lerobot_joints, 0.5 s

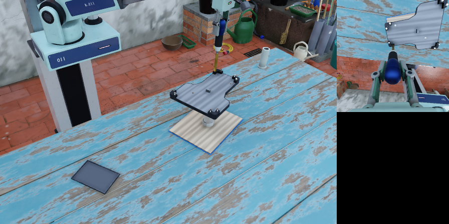R joints -41 108 131 131 1 -109 30, 567 447 388, -2 -1 -100, 18 -98 0, 34. Torso joints 665. Base. Camera 1347 -303 878, -64 42 -65, 55 83 0
{"j1.pos": -40.5, "j2.pos": 107.7, "j3.pos": 131.1, "j4.pos": 131.1, "j5.pos": 0.8, "j6.pos": -108.9, "j7.pos": 30.1, "grip.pos": 36, "t1.pos": 665.0, "forward.pos": 0.0, "left.pos": 0.0, "turn_left.pos": 0.0}

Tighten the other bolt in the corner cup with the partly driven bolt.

{"j1.pos": -40.4, "j2.pos": 108.5, "j3.pos": 133.2, "j4.pos": 133.2, "j5.pos": 1.1, "j6.pos": -109.8, "j7.pos": 30.1, "grip.pos": 0, "t1.pos": 665.1, "forward.pos": 0.0, "left.pos": 0.0, "turn_left.pos": 0.0}
